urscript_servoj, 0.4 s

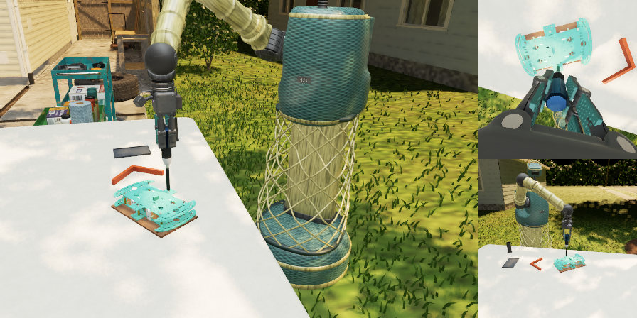R joints 123 15 29 74 142 60 67, 908 -170 222, 0 0 -100, -65 -76 0, 26. Torso joints 632. Base. Camera 1685 487 599, -81 -43 -40, -48 88 3
servoj([2.1435, 0.2672, 0.5148, 1.2992, 2.4758, 1.0519, 1.1673])
rq_move(196)
set_torso([0.632])
set_base([0.000, 0.000, 0.0000])

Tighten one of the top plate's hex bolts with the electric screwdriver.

servoj([2.1364, 0.2671, 0.5139, 1.2994, 2.4728, 1.0439, 1.1685])
rq_move(255)
